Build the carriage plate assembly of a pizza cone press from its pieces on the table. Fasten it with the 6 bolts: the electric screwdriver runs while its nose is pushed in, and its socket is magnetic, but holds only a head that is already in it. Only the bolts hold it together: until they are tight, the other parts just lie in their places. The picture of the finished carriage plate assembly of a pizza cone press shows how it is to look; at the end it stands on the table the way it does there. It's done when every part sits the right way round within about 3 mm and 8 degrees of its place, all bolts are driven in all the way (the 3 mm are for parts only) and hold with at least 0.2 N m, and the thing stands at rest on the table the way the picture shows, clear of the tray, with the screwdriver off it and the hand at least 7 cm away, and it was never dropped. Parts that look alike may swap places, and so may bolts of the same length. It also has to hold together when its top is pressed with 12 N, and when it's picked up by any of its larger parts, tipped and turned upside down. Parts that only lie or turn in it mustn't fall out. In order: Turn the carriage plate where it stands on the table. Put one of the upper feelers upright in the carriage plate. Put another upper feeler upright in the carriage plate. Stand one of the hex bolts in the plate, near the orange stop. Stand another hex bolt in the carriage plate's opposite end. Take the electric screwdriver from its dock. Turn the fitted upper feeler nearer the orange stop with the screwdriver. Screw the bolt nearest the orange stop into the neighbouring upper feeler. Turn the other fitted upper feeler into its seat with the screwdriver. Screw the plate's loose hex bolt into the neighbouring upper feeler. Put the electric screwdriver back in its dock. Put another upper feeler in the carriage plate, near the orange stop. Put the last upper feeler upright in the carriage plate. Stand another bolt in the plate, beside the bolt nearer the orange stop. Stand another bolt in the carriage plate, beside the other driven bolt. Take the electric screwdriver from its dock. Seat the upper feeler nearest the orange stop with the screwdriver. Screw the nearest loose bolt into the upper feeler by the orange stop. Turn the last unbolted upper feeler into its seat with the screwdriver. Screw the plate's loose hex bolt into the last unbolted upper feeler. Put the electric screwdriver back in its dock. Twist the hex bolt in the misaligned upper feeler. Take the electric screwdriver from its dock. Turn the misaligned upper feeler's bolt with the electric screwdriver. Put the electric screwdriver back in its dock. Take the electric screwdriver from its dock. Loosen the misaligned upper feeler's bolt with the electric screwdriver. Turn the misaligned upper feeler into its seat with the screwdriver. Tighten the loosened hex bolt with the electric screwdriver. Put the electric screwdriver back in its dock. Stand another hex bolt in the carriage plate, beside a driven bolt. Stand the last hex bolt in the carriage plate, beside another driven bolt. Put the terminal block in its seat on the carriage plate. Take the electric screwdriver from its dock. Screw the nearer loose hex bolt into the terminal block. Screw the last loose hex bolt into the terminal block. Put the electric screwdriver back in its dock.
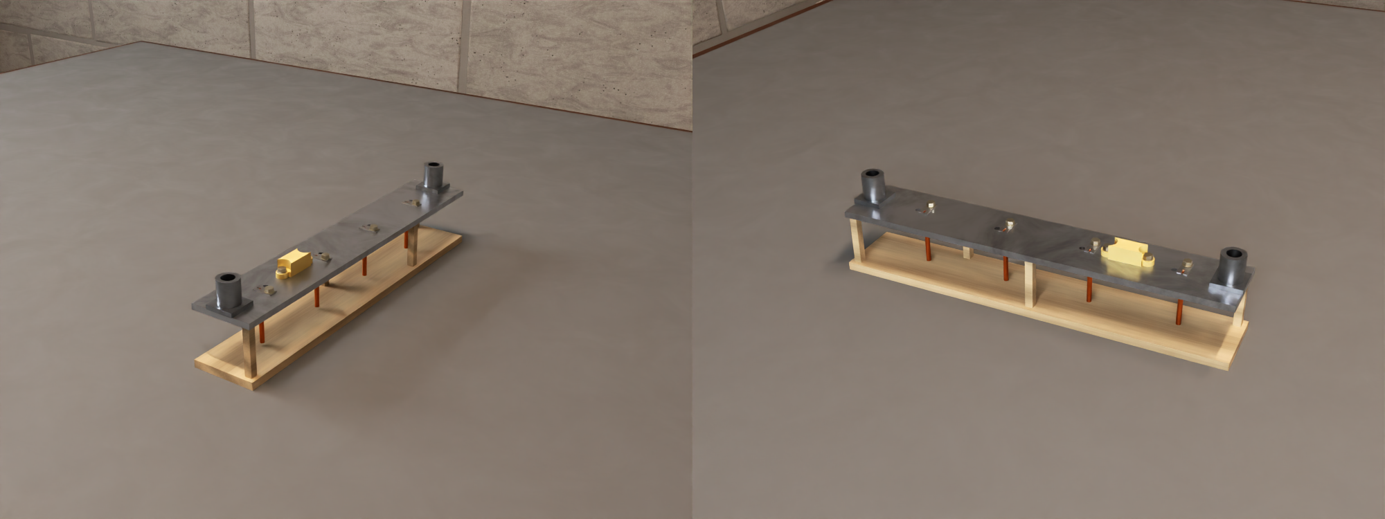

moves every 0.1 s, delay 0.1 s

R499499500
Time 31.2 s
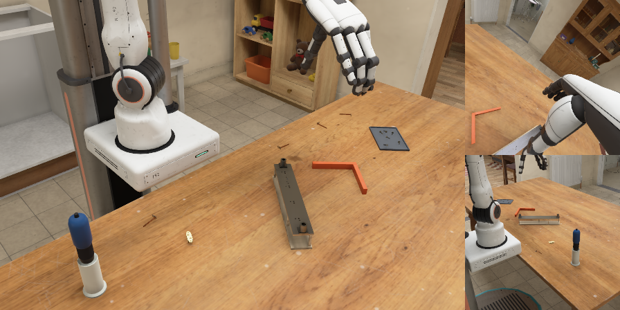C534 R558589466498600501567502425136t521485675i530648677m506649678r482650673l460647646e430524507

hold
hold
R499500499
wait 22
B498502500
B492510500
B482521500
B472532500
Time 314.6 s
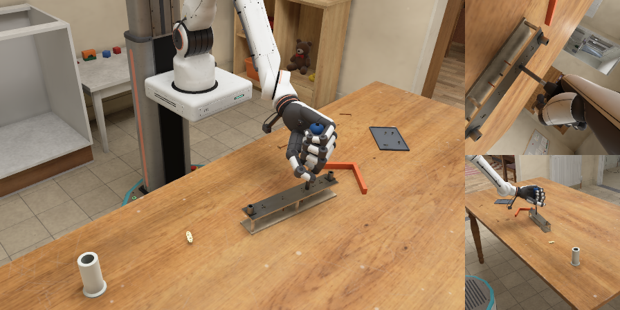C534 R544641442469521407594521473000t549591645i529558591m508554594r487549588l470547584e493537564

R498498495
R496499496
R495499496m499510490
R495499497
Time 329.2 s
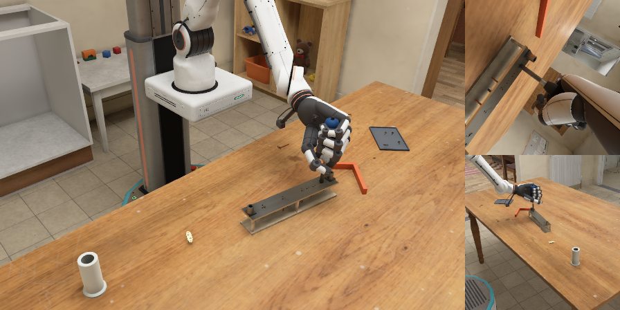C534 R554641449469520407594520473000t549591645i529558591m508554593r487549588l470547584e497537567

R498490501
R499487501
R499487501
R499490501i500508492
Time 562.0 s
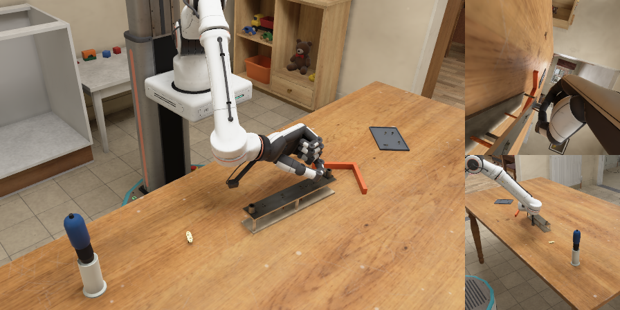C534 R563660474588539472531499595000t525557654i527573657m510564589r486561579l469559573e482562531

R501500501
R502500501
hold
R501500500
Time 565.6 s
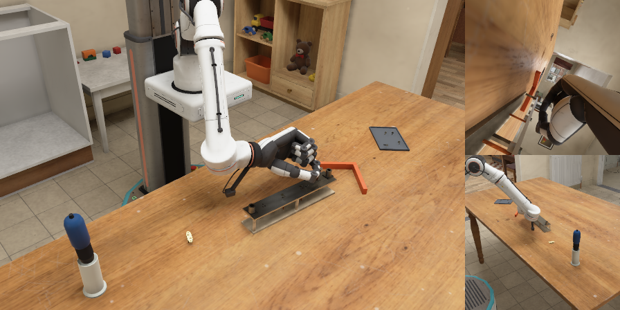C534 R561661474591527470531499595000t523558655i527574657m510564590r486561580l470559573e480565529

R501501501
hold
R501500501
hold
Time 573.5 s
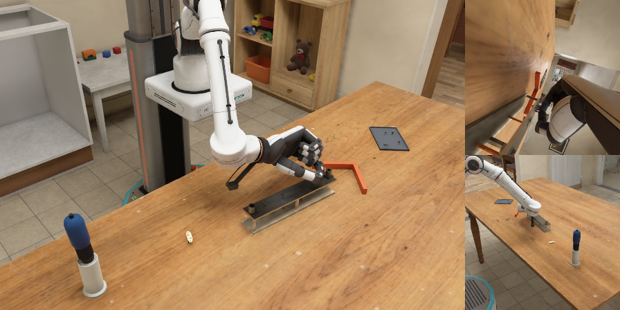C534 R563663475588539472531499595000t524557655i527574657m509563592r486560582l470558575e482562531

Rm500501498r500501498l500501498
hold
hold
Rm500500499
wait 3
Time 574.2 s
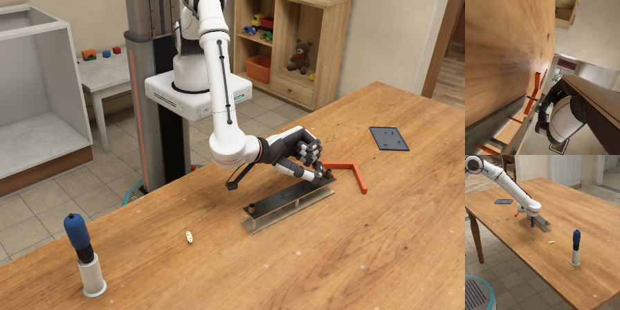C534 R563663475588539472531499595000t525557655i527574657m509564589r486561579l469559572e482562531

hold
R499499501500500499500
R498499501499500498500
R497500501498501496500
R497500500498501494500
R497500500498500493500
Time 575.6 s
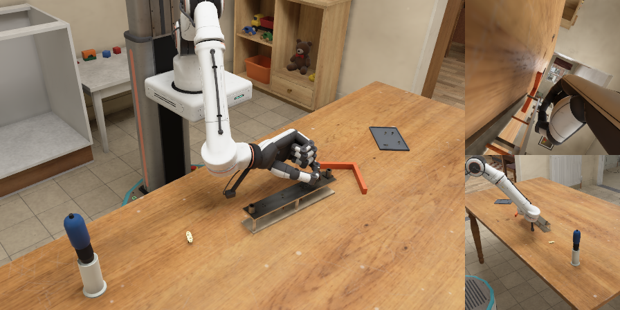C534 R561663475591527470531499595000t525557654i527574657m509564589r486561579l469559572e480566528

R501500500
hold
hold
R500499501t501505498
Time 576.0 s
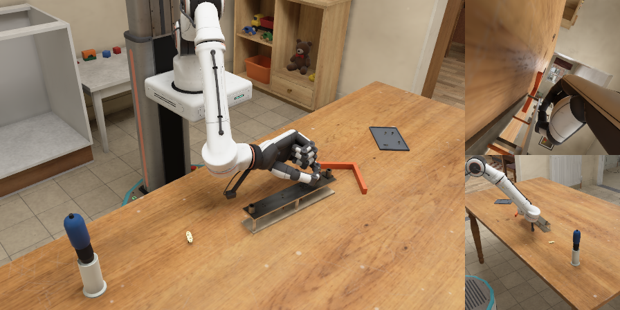C534 R561663474591528470531499595000t525557654i527574657m509564589r486561579l469559572e481566528

hold
hold
hold
hold
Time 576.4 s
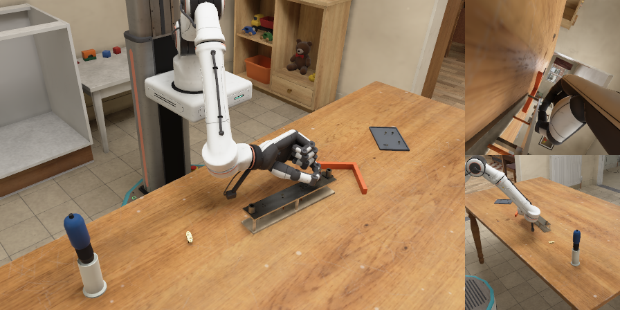C534 R561664474591528470531499595000t525558655i527574657m509564589r486561579l469559572e481566528

hold
R500500500500500501500
R501500500501499502500
R501500500501499502500
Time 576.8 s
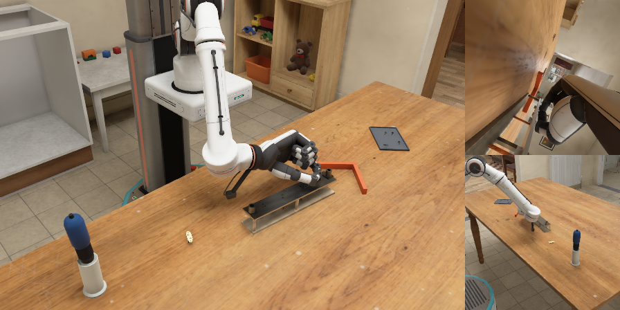C534 R561664474591529470531499595000t525558655i527574657m509564589r486561579l469559572e481566528

hold
hold
hold
hold
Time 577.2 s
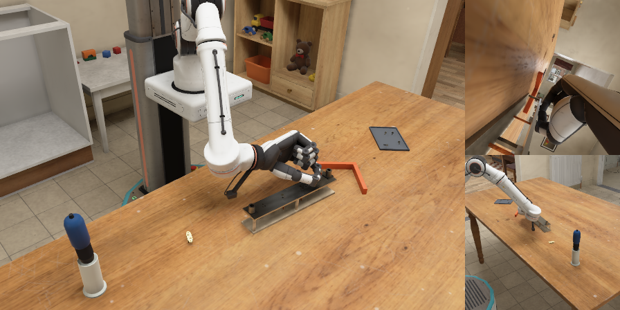C534 R562664474591530471531499595000t525558655i527574657m509564589r486561579l469559572e481566528

hold
Rt500502499i500498499
Rt500499500i500499500
Ri500501500
Rt500498500i500502500
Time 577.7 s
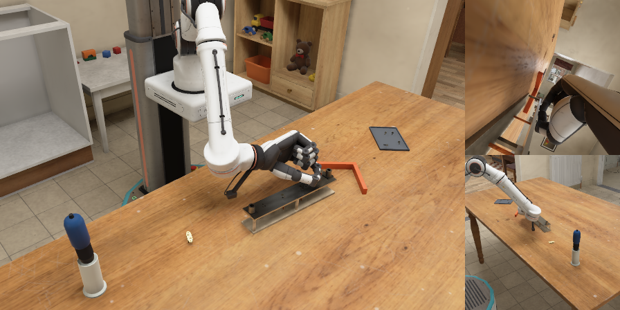C534 R562664474591530471531499595000t525557655i527574657m509564589r486561579l469559572e481566528

Rt500497500i500503500
Rt500494500i499507500m500499505r500499502l500499502
Rt500492500i499509500m500499508r500500506l501497508
Rm500499508r500498506l500499506
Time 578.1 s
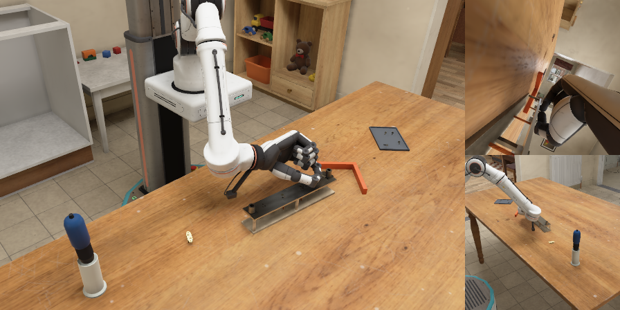C534 R562664474591530471531499595000t525553655i526580657m509563592r486561581l469559573e481566528

Rt499497500m500501506r500497510l500499503
Rm500502505r500497508l500499505
Rm500500503r500498506
Rm500500503r500499503l500499505
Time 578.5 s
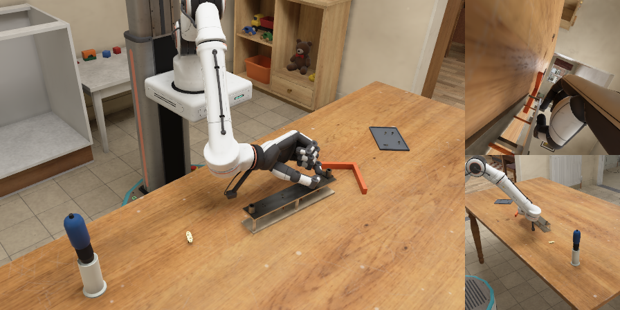C534 R562664474591530471531499595005t524548655i526585657m509564600r486557592l470556581e481566528

Rm500500502
Rm500500503r500500501
hold
Rm500499502
hold
Rm500499501
R498499501m500499501
R496499502
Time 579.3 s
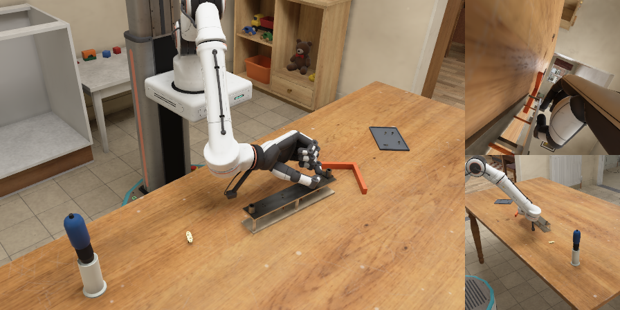C534 R562664474591530471531499595004t524548655i526585657m509563605r486557594l470556584e481566528

R494498503
R491497504i500499499
R489493504t500503499i500497499m500500498r500500498l500500499
R489490504t500504498i500496498m500499495r500500496l501500496
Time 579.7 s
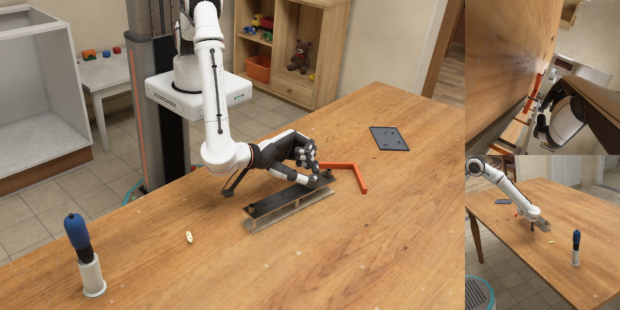C534 R559664475591530471531499595004t524548655i526585657m509562605r486557594l470556584e480565528

R491491503t501504498i501496498r500500496l501501496
R495494502t501503499i501497499m500500495r500500496l501501496
R498497502i500498500m500500495r500500496l501501496
Rt500502500r500501496
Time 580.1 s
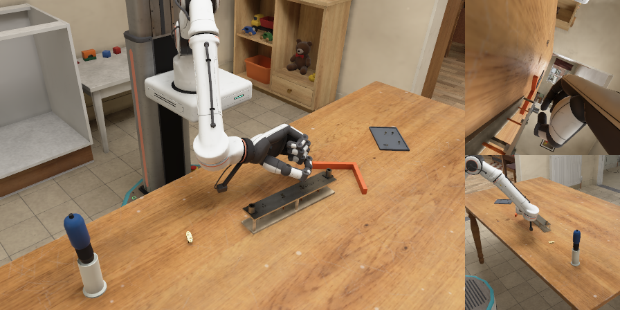C534 R555660476591530471531499595000t525552653i526581655m509561601r486557590l470556581e478562530

Rt499498502i499503502m500500503r500501505l499500504
Rr500501506l499501505
Rm500500504l499500504
Rt500499500m500500503r500500503l500499502
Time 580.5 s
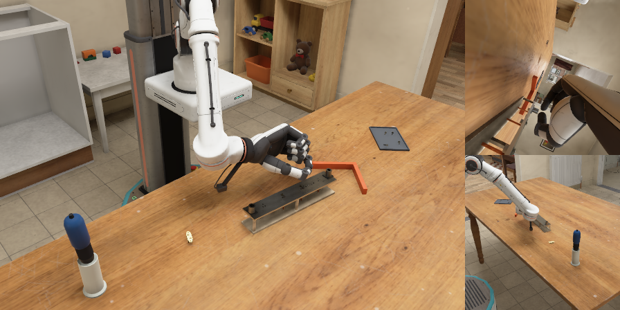C534 R555660476591530471531499595000t524552654i526582657m509561600r486558591l470557582e478562530

Rm500500503l500498502
Rm500500503r500499501
Rm499501503
hold
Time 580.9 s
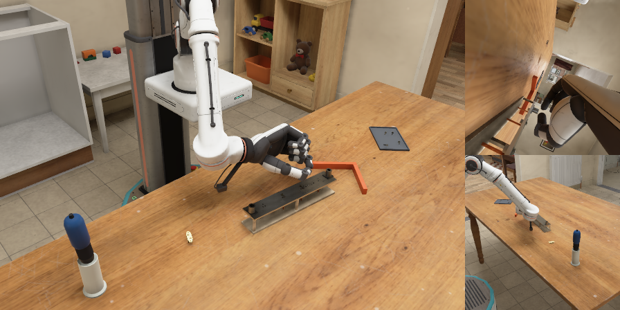C534 R555660476591530471531499595000t524551654i526583657m509561603r486557594l470555584e478562530

hold
hold
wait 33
B497503500
B490512500
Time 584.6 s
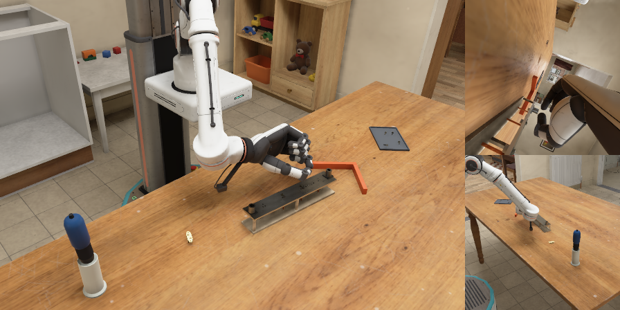C534 R555660476591530471531499595000t524551654i526583657m509562605r486557594l470555584e478562530

B481525500
B472535500
B468540500
B468539500
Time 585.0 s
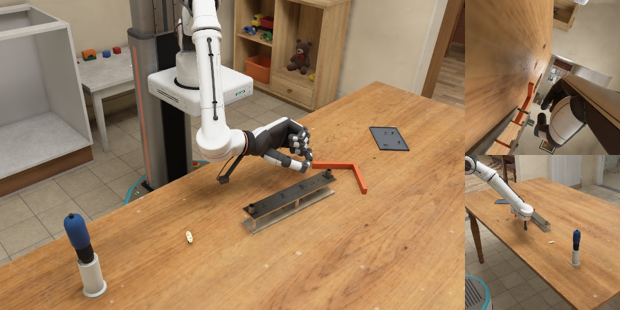C534 R557660485591530472530498595000t524551654i526583657m509562605r486557594l470555584e479562542

B472535500
B480525500
B490513500
hold
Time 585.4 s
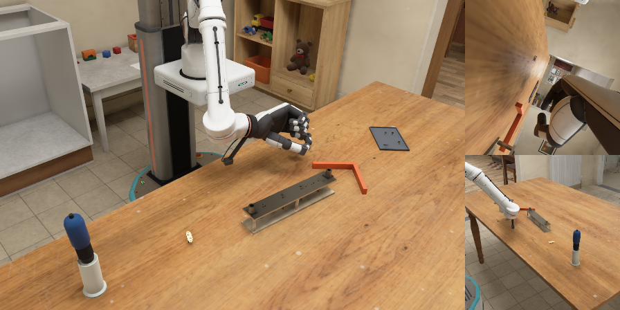C534 R560660508591530471531499595000t524551654i526583657m509562605r486557594l470555584e482562561

hold
hold
hold
hold
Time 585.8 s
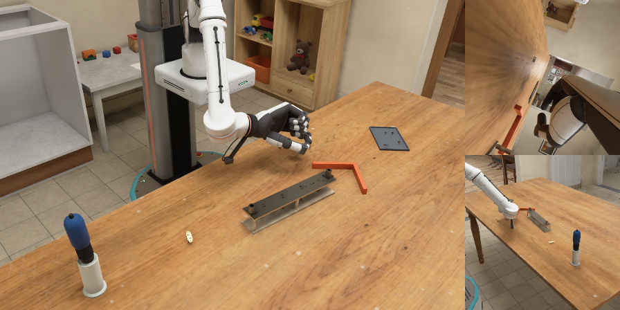C534 R560660508591530471531499595000t524551654i526583657m509562605r486557594l470555584e482562562

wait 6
R500498501
R500495501
R499491502501501501500
R497491504505504503500
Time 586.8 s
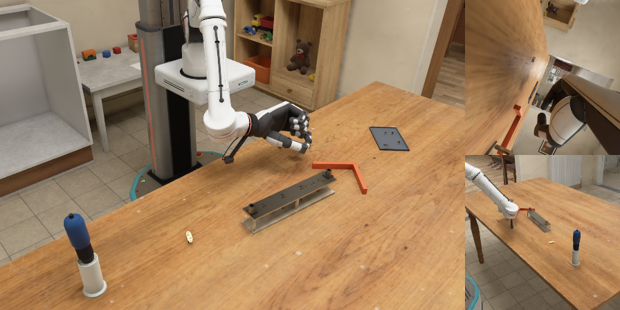C534 R560659508591530471531499595000t524551654i526583657m509562605r486557594l470555584e482561563

R496494505509506505500
R496498505511508507500
R496500505512510508500
R496501505513510508500
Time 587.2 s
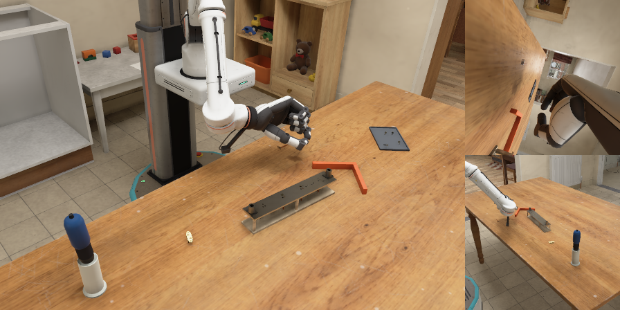C534 R559657509587538468537492592000t524551654i526583657m509562605r486557594l470555584e481556566

R496501505513510508500
R495501505512510508500
R495501505512511508500
R496502505512511508500
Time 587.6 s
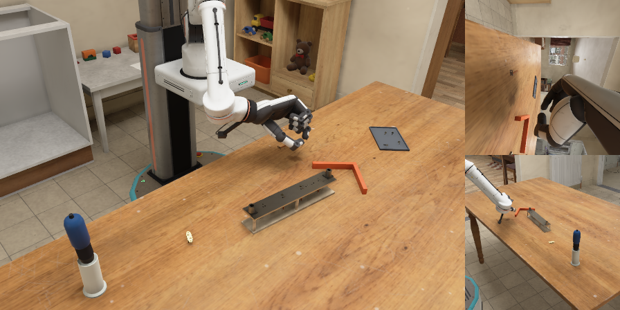C534 R556659511574557464555479581000t524551654i526583657m509562605r486557594l470555584e481551571

R496502506512511508500
R496502507512511507500
R495501506512512507500
R495502505512512507500
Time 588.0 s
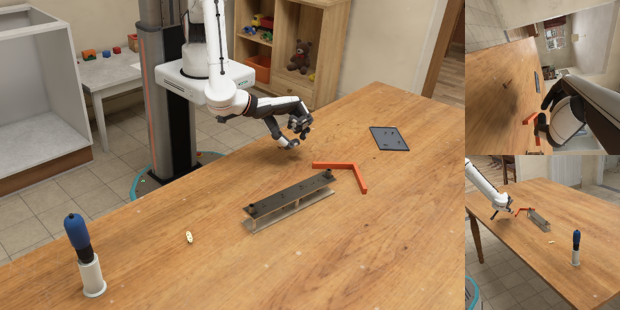C534 R554661513560572465571472565000t524551654i526583657m509562605r486557594l470555584e481546576

R496502506512512507500
R496502506511512506500
R495501506511513506500
R495501505511513506500
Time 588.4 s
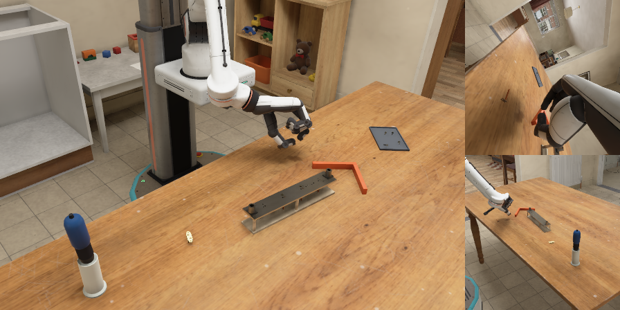C534 R552664514546583470584470545000t524551654i526583657m509562605r486557594l470555584e481542581

R495502506510513506500
R494502506510513506500
R494502505510514506500
R494502505510514505500
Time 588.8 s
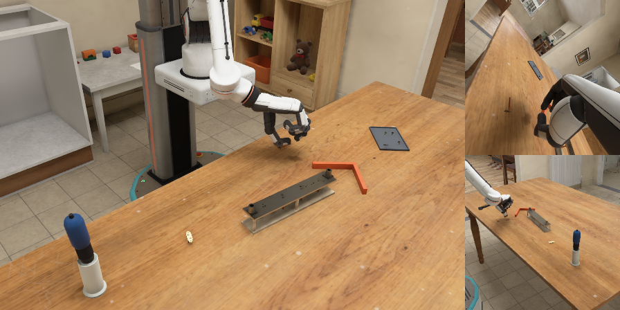C534 R549665516534591475593472524000t524551654i526583657m509562605r486557594l470555584e481539585

R495502505510514505500
R495502506510515505500
R495502507509515504500
R494502507509515504500
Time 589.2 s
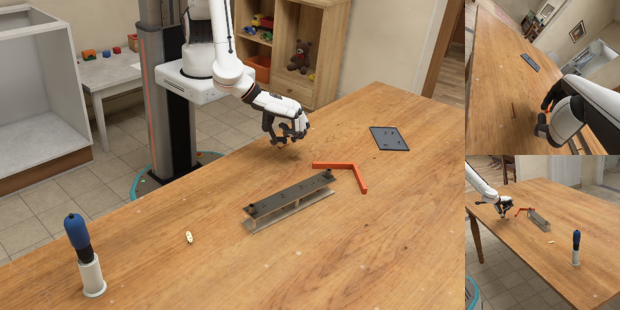C534 R546667518522596485597477499000t524551654i526583657m509562605r486557594l470555584e482536590

R494502506509515504500
R494503506508515504500
R495504506508515504500
R495504506508515504500
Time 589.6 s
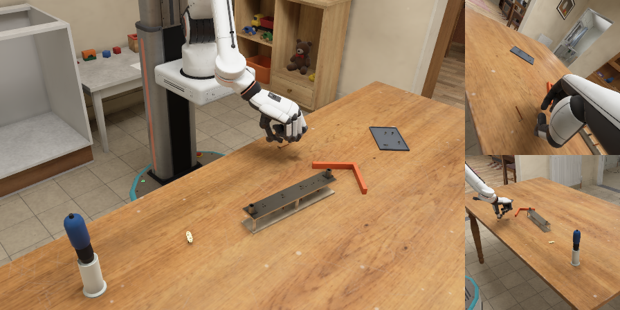C534 R543669521513599496594486470000t524551654i526583657m509562605r486557594l470555584e482534594

R494503506507516503500
R494503507507517503500
R494503507507516503500
R494504506506514503500
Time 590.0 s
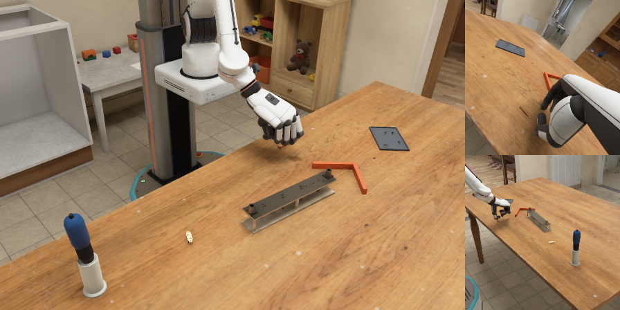C534 R540672524509599506584496446000t524551654i526583657m509562605r486557594l470555584e482532598

R495505505504512502500
R497505503
R499504501500501501500
hold
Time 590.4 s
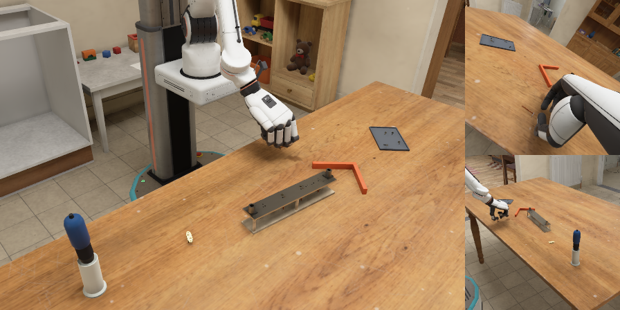C534 R538674526508599511574502433000t524551654i526583657m509562605r486557594l470555584e482531600

R500500500
hold
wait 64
R500500502
R502501504
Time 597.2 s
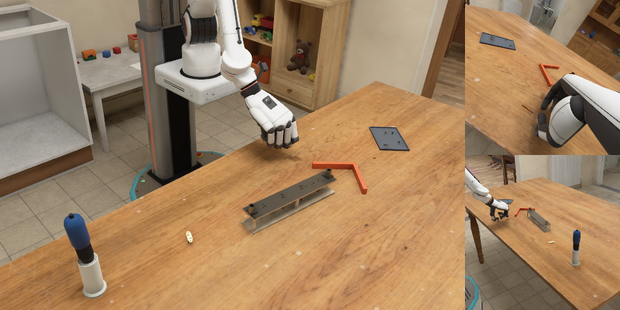C534 R538675526507599511574502433000t524551654i526583657m509562605r486557594l470555584e483531600

R504503506500499500500
R507505509500498500500
R508506510500497500500t500499500
R507506509
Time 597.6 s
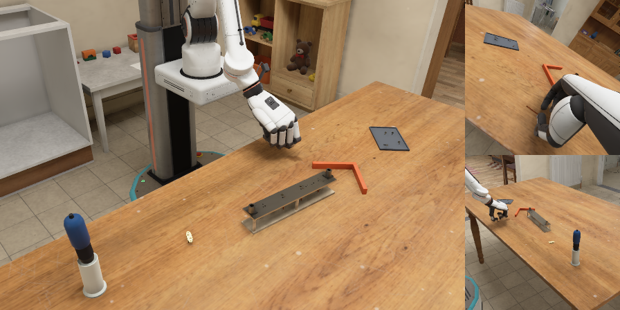C534 R540677529507599511575502434000t524551654i526583657m509562605r486557594l470555584e484532599

R505506507
R503505504500499499500
R501505502
R500504500500500500500
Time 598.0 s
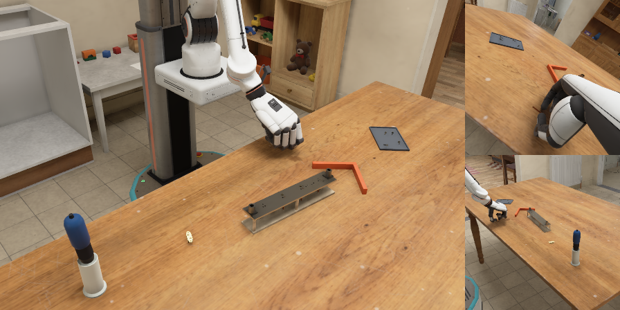C534 R542680531507599512577502436001t524550654i526583657m509562605r486557594l470555584e485533598

R500503501
R500502501
hold
hold
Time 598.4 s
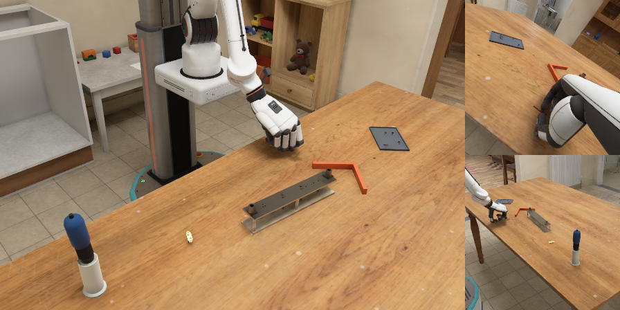C534 R543681531507599512577502436001t524550654i526583657m509562605r486557594l470555584e486533597

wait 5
R500500500500499500500t500504500i500495500
Rt500505500
Ri500495500
R499500501t500503500i501495500
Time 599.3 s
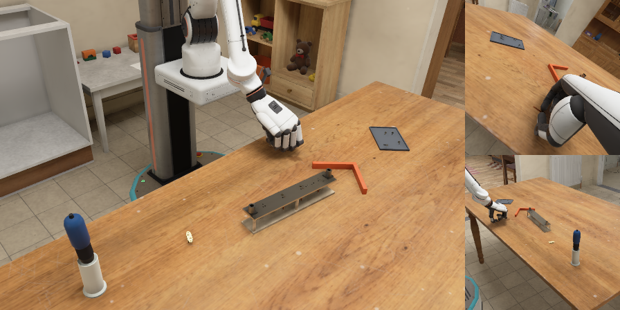C534 R543681531507599512577502436000t524553654i526580657m509562605r486557594l470555584e486533597

Rt500503500i501495500
Rt500503500i501495500
Rt500504500i500497500
Rt500501499i500498499m500500499r500500499
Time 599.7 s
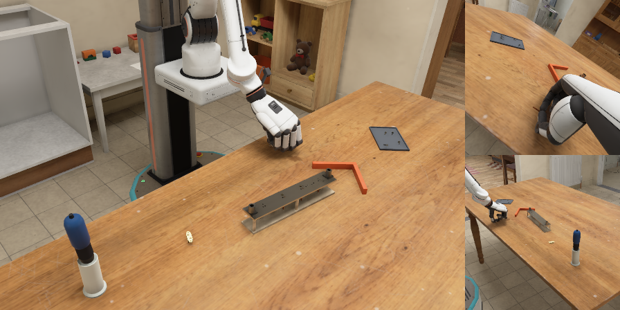C534 R543681531507599512577502436000t524557655i527576657m509562605r486557594l470555584e486533597

Rt500502499i500497498m500500496r500500496l501501497
R499500501m500500495l501501496
Ri500497499m500500495r500500496
Rm500500495r500500496l500500497
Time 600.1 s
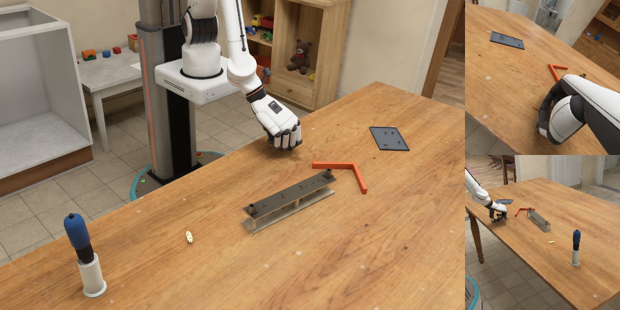C534 R543681531507599512577502436000t524558654i527575656m509562602r486557591l470556583e486533597

R500499500m500500496r500500496l500500497
Rm500500496r500501496l500501497
Rm500501497l500501498
Rr499502498l500501498
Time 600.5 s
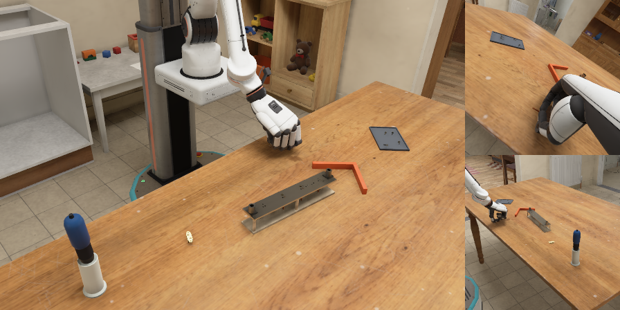C534 R543681531507599512577502436000t524557655i527574657m509562597r486557586l470556578e486533597

R500498501
R500495501
R500491500t501503498
R499488500
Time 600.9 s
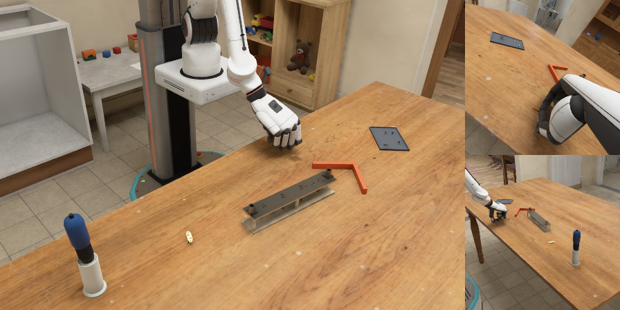C534 R543680531507599512577502436000t524557655i527574657m509563594r486559584l470558576e486533597

R500488500
R500490501
R500494501
hold
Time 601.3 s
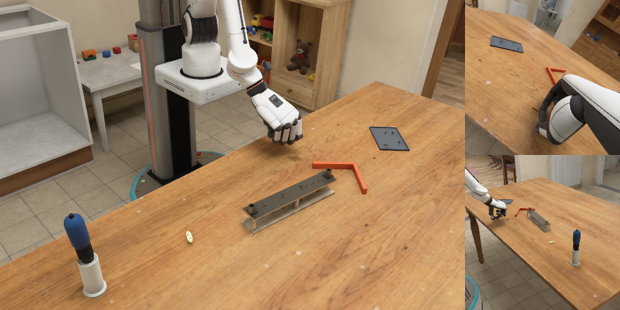C534 R543676531507599511577502436000t524557655i527574657m509563594r486559584l470558576e484531601

hold
hold
hold
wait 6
R499496500t500503498
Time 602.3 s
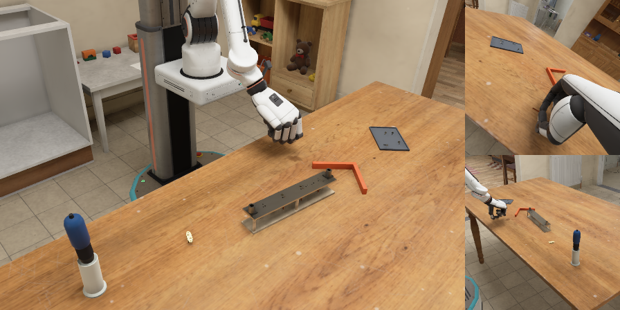C534 R543675531507599512577502436000t524557655i527574657m509563594r486559584l470558576e484531601

R499493499
R496492488497498500500
R492492473494495500500
R489492463491492500500
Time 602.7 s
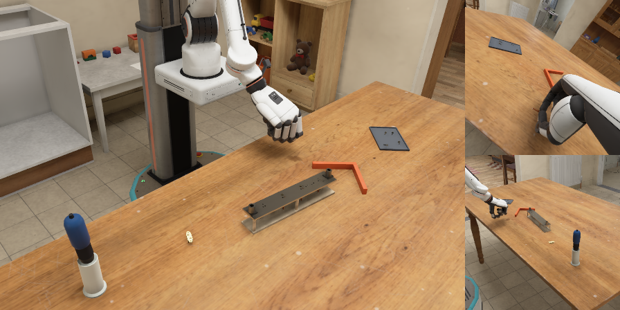C534 R542672527506599508579500438000t524557654i527574657m509563594r486559584l470558576e483531602

R488491458488490500500
R489490458486489500500
R490491461485488501500
R490491461485489501500
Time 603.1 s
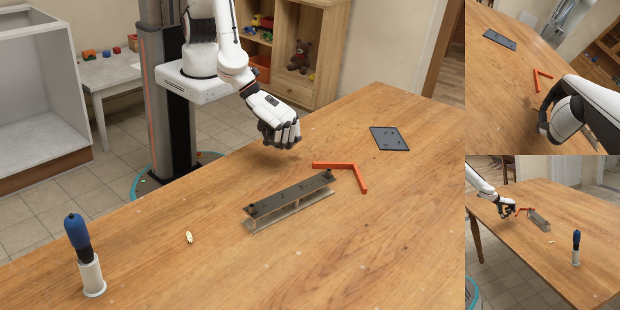C534 R538669510506600494586492450000t524557654i527574657m509563594r486559584l470558576e482533595

R491490460485490501500
R491491460485489502500
R491493462485489502500
R492493463485490502500
